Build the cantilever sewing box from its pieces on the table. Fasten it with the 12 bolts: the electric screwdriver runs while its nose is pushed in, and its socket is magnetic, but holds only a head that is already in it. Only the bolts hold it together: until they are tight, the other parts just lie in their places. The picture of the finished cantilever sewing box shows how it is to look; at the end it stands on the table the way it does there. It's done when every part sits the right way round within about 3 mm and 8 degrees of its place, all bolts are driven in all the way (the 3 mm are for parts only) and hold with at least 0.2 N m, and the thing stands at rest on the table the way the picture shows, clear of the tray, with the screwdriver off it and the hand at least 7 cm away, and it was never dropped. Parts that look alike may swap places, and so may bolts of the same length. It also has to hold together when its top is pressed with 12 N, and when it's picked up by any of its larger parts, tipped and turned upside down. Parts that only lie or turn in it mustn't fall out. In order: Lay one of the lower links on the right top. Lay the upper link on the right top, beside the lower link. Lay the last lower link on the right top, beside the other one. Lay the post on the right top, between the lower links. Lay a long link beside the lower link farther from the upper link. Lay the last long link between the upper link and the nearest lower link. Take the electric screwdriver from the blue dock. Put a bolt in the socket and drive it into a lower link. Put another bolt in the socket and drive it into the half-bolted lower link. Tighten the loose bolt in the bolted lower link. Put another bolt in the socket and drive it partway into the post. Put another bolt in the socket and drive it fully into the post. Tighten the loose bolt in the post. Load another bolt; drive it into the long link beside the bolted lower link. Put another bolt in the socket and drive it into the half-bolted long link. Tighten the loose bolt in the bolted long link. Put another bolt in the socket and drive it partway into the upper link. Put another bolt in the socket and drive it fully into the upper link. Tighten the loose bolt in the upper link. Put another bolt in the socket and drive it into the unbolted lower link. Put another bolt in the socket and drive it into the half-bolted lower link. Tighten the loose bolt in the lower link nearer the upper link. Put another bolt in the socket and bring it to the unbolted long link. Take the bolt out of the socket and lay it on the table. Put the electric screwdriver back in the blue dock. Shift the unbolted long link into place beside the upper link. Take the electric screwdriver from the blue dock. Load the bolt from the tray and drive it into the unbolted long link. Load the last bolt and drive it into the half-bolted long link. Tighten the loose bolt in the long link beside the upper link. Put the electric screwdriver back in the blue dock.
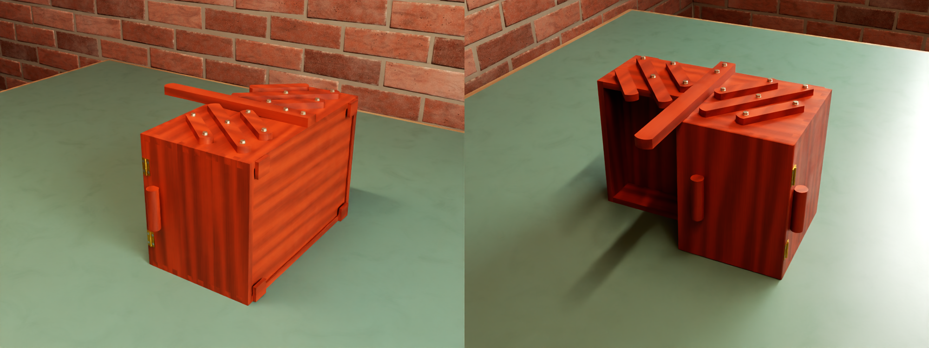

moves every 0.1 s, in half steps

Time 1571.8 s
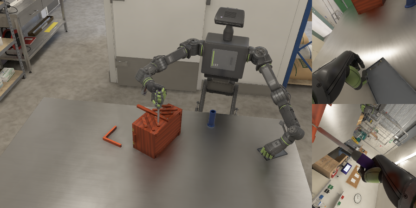C537 R503739571490512401599509491000t535563603i520537569m505536568r491533564l478538555e506747688 L662828571498599511597500523000t518464607i519442608m506456574r490460566l479461559e689773642

hold
hold
R503498503m501508491
hold
R502500506
R502500506
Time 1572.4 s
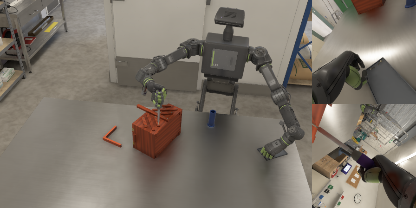C537 R503739571490512401599509491000t535563603i520537569m506536568r491533564l478538555e506747688 L662828571498599511597500523000t518464607i519442608m506456574r490460566l479461559e689773642

R501500504
R503500503
R503502503m500508491
R501502504
R501502504
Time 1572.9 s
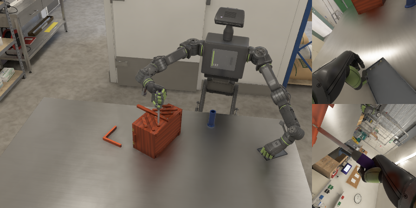C537 R503740571490512401599509491000t535563603i520537569m506536568r491533564l478538555e506748689 L662828571498599511597500523000t518464607i519442608m506456574r490460566l479461559e689773642

R501502504
R501502504
hold
R501498504
R503498503i501507488
hold
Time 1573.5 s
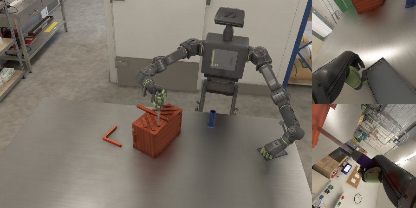C537 R503741571490512401599509491000t535563603i520537569m506536568r491533564l478538555e506748689 L662828571498599511597500523000t518464607i519442608m506456574r490460566l479461559e689773642

hold
Rm499508490
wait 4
Rm500508491
R501498504
R501500504
R500504503
R501508502m501508491
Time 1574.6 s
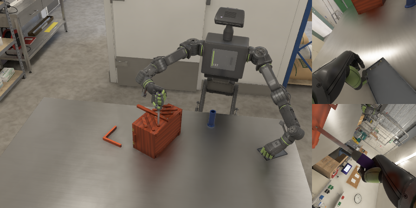C537 R503742571490512401599509491000t535563603i520537569m505536568r491533563l478538555e506749689 L662828571498599511597500523000t518464607i519442608m506456574r490460566l479461559e689773642

R501510502
R501514502
Ri501508489r500510489
R500512500
hold
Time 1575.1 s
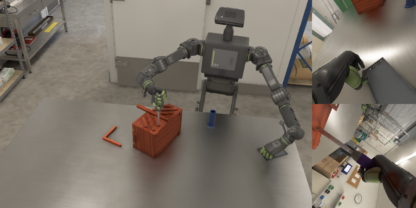C537 R503743571490513401599509491000t535563603i520537569m506536568r491533563l478538555e506749688 L662828571498599511597500523000t518464607i519442608m506456574r490460566l479461559e689773642

Rm500508491
R501510502
hold
R501512502
hold
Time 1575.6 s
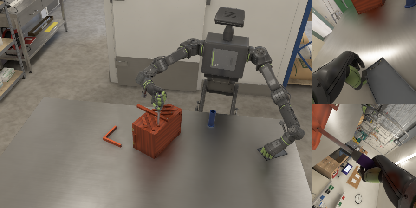C537 R503743571490513401599509491000t535563603i520537569m505536568r491533563l478538555e506749688 L662828571498599511597500523000t518464607i519442608m506456574r490460566l479461559e689773642

hold
hold
hold
R500512503
hold
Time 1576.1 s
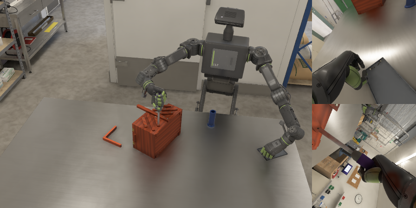C537 R503744571490513401599509491000t535563603i520537569m505536568r491533563l478538555e506749688 L662828571498599511597500523000t518464607i519442608m506456574r490460566l479461559e689773642

Ri502508489
hold
R501512502r499510489
hold
hold
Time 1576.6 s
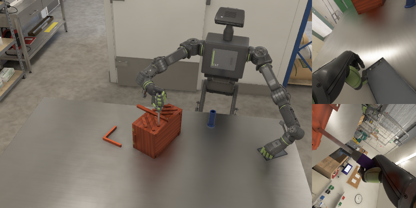C537 R503744571490513401599509491000t535563603i520537569m505536568r491533563l478538555e506749688 L662828571498599511597500523000t518464607i519442608m506456574r490460566l479461559e689773642

hold
R501512502
hold
R500512503
R500514503
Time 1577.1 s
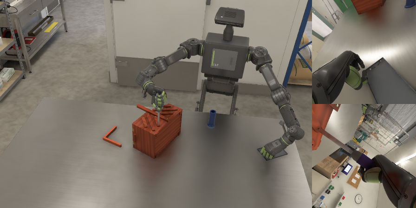C537 R503744571490513401599509491000t535563603i520537569m505536568r491533563l478538555e506749688 L662828571498599511597500523000t518464607i519442608m506456574r490460566l479461559e689773642

hold
hold
hold
hold
hold
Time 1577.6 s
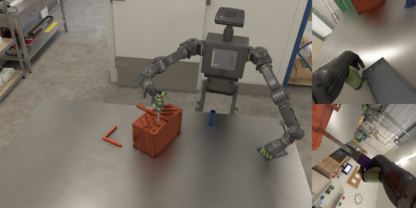C537 R503744571490513401599509491000t535563603i520537569m505536568r491533563l478538555e506749688 L662828571498599511597500523000t518464607i519442608m506456574r490460566l479461559e689773642

hold
hold
hold
R501512502
R501514502
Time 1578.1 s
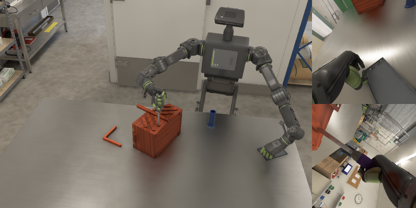C537 R503744571490513401599509491000t535563603i520537569m505536568r491533563l478538555e506749688 L662828571498599511597500523000t518464607i519442608m506456574r490460566l479461559e689773642

hold
hold
hold
hold
Ri501508489
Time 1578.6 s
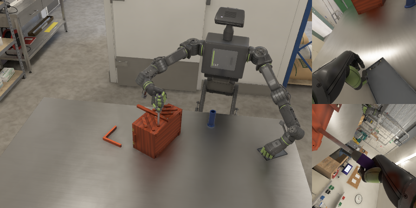C537 R503744571490513401599509491000t535563603i520537569m505536568r491533563l478538555e506749688 L662828571498599511597500523000t518464607i519442608m506456574r490460566l479461559e689773642

hold
hold
R500514503
Rl501499500
hold
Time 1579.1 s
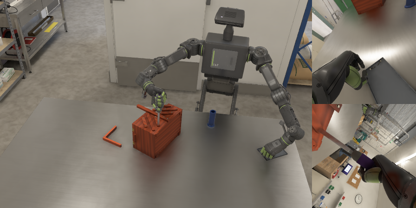C537 R503745571490513401599509491000t535563603i520537569m505536568r491533563l478538555e506750688 L662828571497599511597500523000t518464607i519442608m506456574r490460566l479461559e689773642

hold
hold
hold
hold
hold
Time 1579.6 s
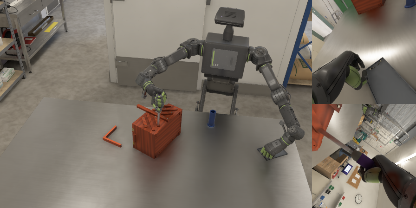C537 R503745571490513401599509491000t535563603i520537569m505536568r491533563l479537555e506750688 L662828571498599511597500523000t518464607i519442608m506456574r490460566l479461559e689773642

hold
R501514502
Rl500501499
hold
hold
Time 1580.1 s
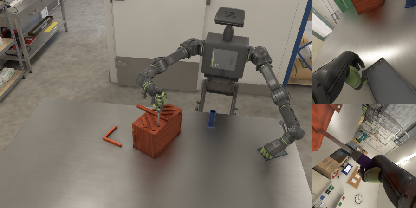C537 R503745571490513401599509492000t535563603i520537569m505536569r491533564l478538554e506750688 L662828571498599511597500523000t518464607i519442608m506456574r490460566l479461559e689773642

Rm500508491
hold
hold
Rl500500501
hold
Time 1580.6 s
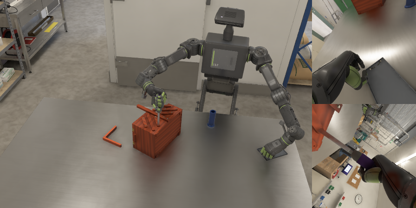C537 R503745571490513401599509492000t535563603i520537569m505536568r491533564l478538554e506750688 L662828571498599511597500523000t518464607i519442608m506456574r490460566l479461559e689773642

Rl500499501
hold
hold
Rr500510488
Ri502507488
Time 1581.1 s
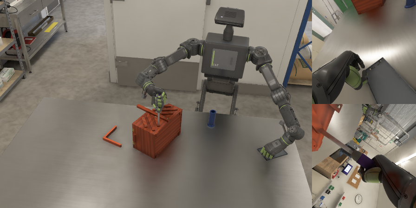C537 R503745571490513401599509491000t535563603i520537569m505536568r491533564l478537555e506750688 L662828571498599511597500523000t518464607i519442608m506456574r490460566l479461559e689773642

hold
R500510503
R500508503l500500499
R500506503
R501502502
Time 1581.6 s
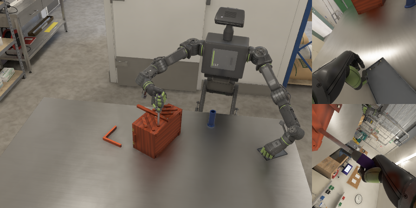C537 R503745571490513401599509491000t535563603i520537569m505536568r491533563l478537554e506750688 L662828571498599511597500523000t518464607i519442608m506456574r490460566l479461559e689773642

R501498504499502498500l500501500
R501496504
R501492504497500500500m501508490
R502484506
R497470521
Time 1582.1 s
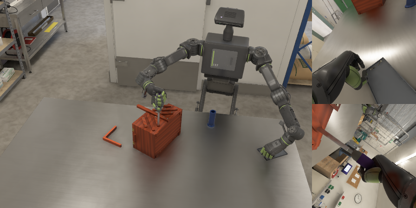C537 R503743571490512401599509491000t535563603i520537569m506536568r491533563l478538554e505750689 L662828571498599511597500523000t518464607i519442608m506456574r490460566l479461559e689773642

R492458540
R489472556m500508491
R485488564r499510489
R483498558503500500500
R487498547i501507489
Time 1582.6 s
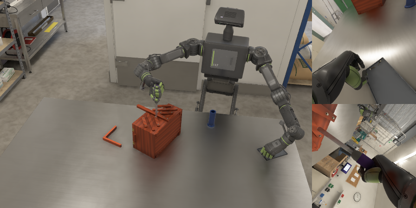C537 R500738584489512401599509490000t535563603i520537569m506536568r491533563l478538554e496751702 L662828571498599511597500523000t518464607i519442608m506456574r490460566l479461559e689773642

R494502531
R499504514
R503502503m499508491
hold
R503498503
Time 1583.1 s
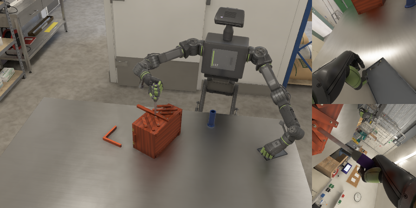C537 R499739588490512401599509491000t535563603i520537569m505536568r491533563l478538554e494752706 L662828571498599511597500523000t518464607i519442608m506456574r490460566l479461559e689773642

hold
Rr499510489
hold
hold
Rm500508491
hold
hold
Ri501508489
hold
hold
Rm501508491
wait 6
Rm500508491
hold
hold
hold
hold
hold
Rm499508491
hold
hold
hold
Rl500499500
R503500503
R503506500
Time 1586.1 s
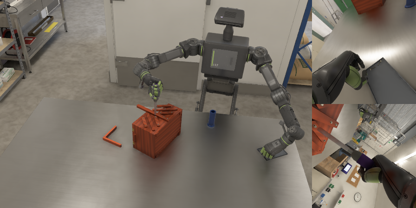C537 R499740588490512401599509491000t535563603i520537569m505536568r491533563l478537554e494752706 L662828571498599511597500523000t518464607i519442608m506456574r490460566l479461559e689773642

R503508500m500508491
R503508500
R504506502
R504504502m501508490
R501500502
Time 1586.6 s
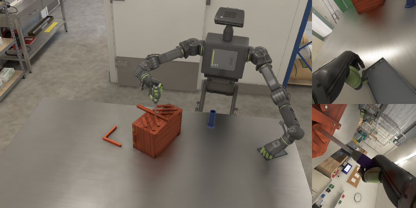C537 R499742588490512401599509491000t535563603i520537569m505536568r491533563l478537554e494754706 L662828571498599511597500523000t518464607i519442608m506456574r490460566l479461559e689773642

hold
hold
hold
hold
hold
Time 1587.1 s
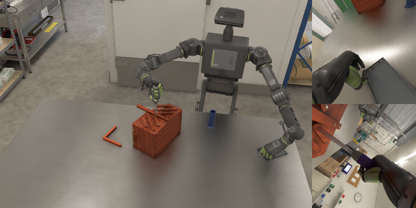C537 R499743587490512401599509491000t535563603i520537569m506536568r491533563l478537554e494754706 L662828571498599511597500523000t518464607i519442608m506456574r490460566l479461559e689773642

Ri501507488m500508491r498510489
hold
R503498503
R503504503r499510489
R501508502
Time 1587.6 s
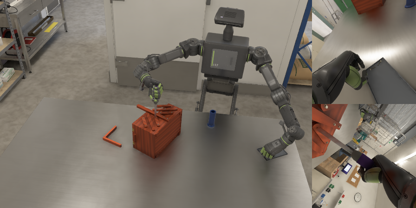C537 R499743588490512401599509491000t535563603i520537569m506536568r490532563l478537554e494754706 L662828571498599511597500523000t518464607i519442608m506456574r490460566l479461559e689773642

R501512502
R500512500
R500512500r500510489l500501500
R500510500500500500500
R500510500m500508491
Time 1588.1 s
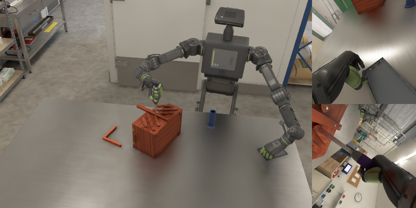C537 R499743587490513401599508491000t535563603i520537569m506536568r491532563l478538554e495754706 L662828571498599511597500523000t518464607i519442608m506456574r490460566l479461559e689773642

R500512500
Rl501500501
R500512503
hold
Ri502508489
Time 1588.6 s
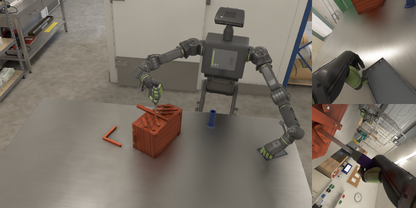C537 R499744587490513401599509491000t535563603i520537569m505536568r491532563l479538555e495754705 L662828571498599511597500523000t518464607i519442608m506456574r490460566l479461559e689773642

hold
hold
R501510502l500499500
hold
R501512502
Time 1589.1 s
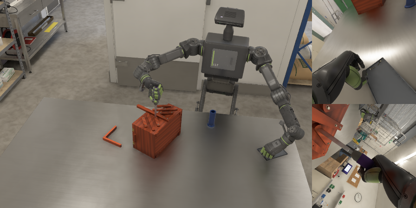C537 R499744587490513401599509491000t535563603i520537569m505536568r491532563l478537555e495754705 L662828571498599511597500523000t518464607i519442608m506456574r490460566l479461559e689773642

Rr500511490l500500499
hold
hold
R500512503
Ri501507489
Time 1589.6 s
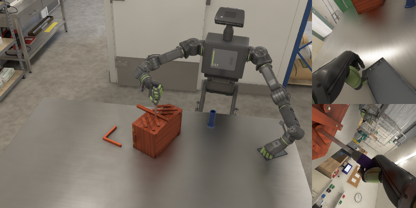C537 R499744587490513401599509491000t535563603i520537569m505536568r491533564l478537554e495755705 L662828571498599511597500523000t518464607i519442608m506456574r490460566l479461559e689773642

hold
hold
hold
R501512502r499510489l500501500
hold
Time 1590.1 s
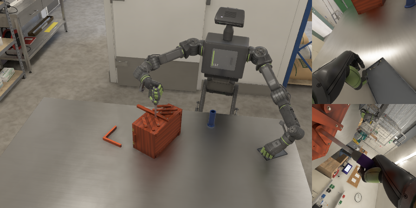C537 R499745587490513401599509491000t535563603i520537569m505536568r491533564l478537554e495755706 L662828571498599511597500523000t518464607i519442608m506456574r490460566l479461559e689773642

hold
hold
hold
Rl500500501
hold
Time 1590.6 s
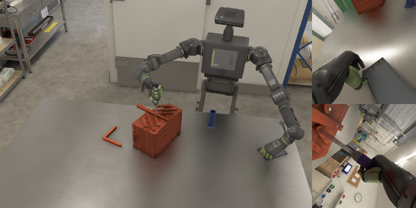C537 R499745587490513401599509491000t535563603i520537569m505536569r491533564l478538554e495755705 L662828571498599511597500523000t518464607i519442608m506456574r490460566l479461559e689773642

hold
Rl501499500
hold
Ri501507488
Rm500507490
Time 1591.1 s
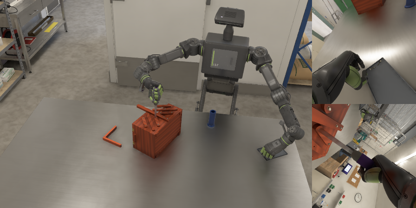C537 R499745587490513401599509491000t535563603i520537569m505536568r491533564l479537555e495755705 L662828571498599511597500523000t518464607i519442608m506456574r490460566l479461559e689773642

hold
R501512502
hold
hold
hold
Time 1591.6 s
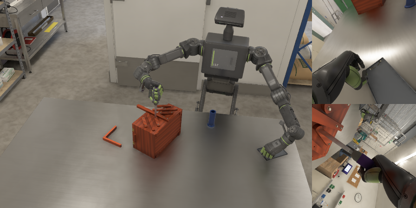C537 R499745587490513401599509491000t535563603i520537569m505536568r491533563l479537555e495755706 L662828571498599511597500523000t518464607i519442608m506456574r490460566l479461559e689773642

Rl500501499
hold
hold
hold
hold
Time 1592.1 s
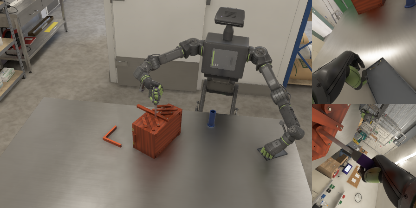C537 R499745587490513401599509491000t535563603i520537569m505536568r491533563l478538554e495755705 L662828571498599511597500523000t518464607i519442608m506456574r490460566l479461559e689773642

hold
Rm501508491
Rl500499500
hold
Ri502507489l500499501
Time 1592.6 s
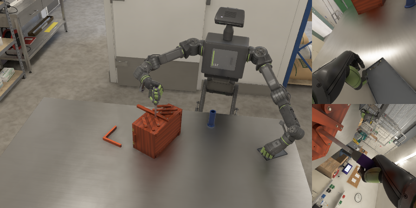C537 R499745587490513401599509491000t535563603i520537569m506536568r491533563l478538554e495755705 L662828571498599511597500523000t518464607i519442608m506456574r490460566l479461559e689773642

hold
R500510503
R500508503
R500502503l500501500
R503500503
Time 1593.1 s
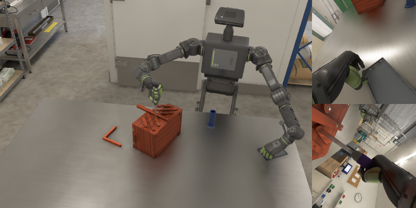C537 R499744587490513401599509491000t535563603i520537569m506536568r491533563l478537555e495755706 L662828571498599511597500523000t518464607i519442608m506456574r490460566l479461559e689773642

R503496503
R503488503
R503474500
R507462489m500508490
R513470463500500500500
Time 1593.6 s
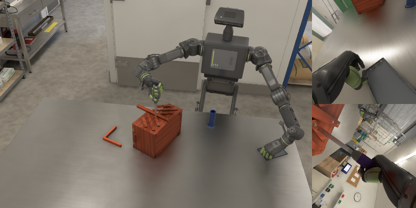C537 R499740586490512401599509491000t535563603i520537569m506536568r491533564l478538555e495752704 L662828571498599511597500523000t518464607i519442608m506456574r490460566l479461559e689773642

R518488441
R519496438
R516498450i501507488m499508491
R510500474
R503502495r500510488
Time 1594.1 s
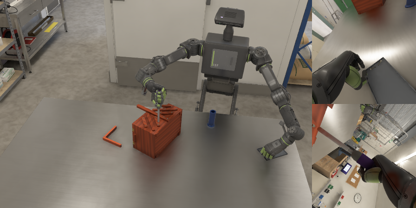C537 R503739572490512401599509491000t535563603i520537569m505536568r491533564l478538555e505748690 L662829571498599511597500523000t518464607i519442608m506456574r490460566l479461559e689773642

hold
hold
hold
hold
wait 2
Rm500508490
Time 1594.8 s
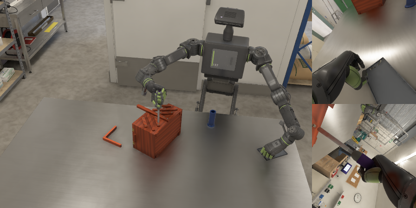C537 R503740572490512401599509491000t535563603i520537569m505536568r491532563l478538555e505748689 L662828571498599511597500523000t518464607i519442608m506456574r490460566l479461559e689773642

Rr499510489
hold
hold
Ri501508489m501508491
hold
hold
hold
hold
hold
Rm500508491
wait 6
Rm499508491
Rr499511489
hold
hold
hold
hold
Rl500499499
R503502503m500508490
R503506500
R503508500
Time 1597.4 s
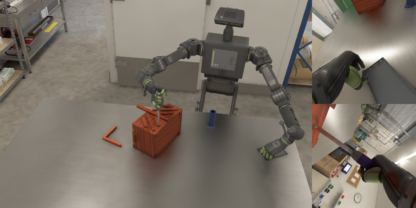C537 R503741572490512401599509491000t535563603i520537569m505536568r491533563l478537554e505749689 L662828571498599511597500523000t518464607i519442608m506456574r490460566l479461559e689773642

R501508502
R500506503m501508491
R503504503l500501501
hold
R501498504
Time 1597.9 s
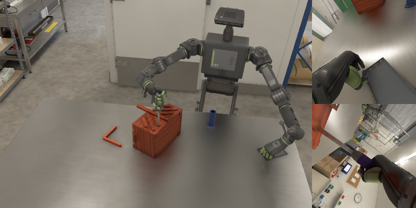C537 R503743571490512401599509491000t535563603i520537569m506536568r491533563l478538555e505750689 L662828571498599511597500523000t518464607i519442608m506456574r490460566l479461559e689773642

hold
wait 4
Rm500508490
R503500503
R503504503
R501508502
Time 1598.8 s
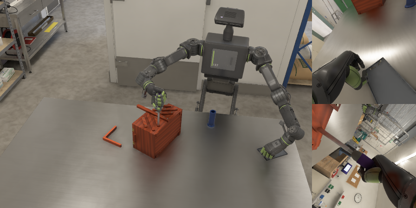C537 R503744571490512401599509491000t535563603i520537569m506536568r491533563l478538555e505750689 L662828571498599511597500523000t518464607i519442608m506456574r490460566l479461559e689773642

R501510502
R501512502
R500512500
hold
R500510500i501507488m500507490
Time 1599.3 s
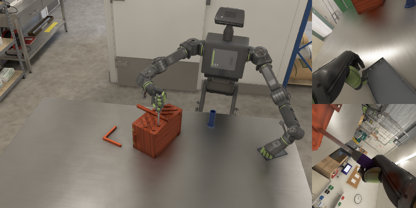C537 R503744571491512401599509492000t535563603i520537569m506536568r491533564l478538555e506750689 L662828571498599511597500523000t518464607i519442608m506456574r490460566l479461559e689773642

Rl501499499
R501512502
hold
hold
hold
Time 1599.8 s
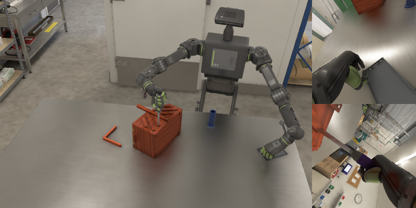C537 R503745571490512401599509491000t535563603i520537569m505536568r491533564l479537554e506750689 L662828571498599511597500523000t518464607i519442608m506456574r490460566l479461559e689773642

R500512500
Rl500501500
hold
hold
hold
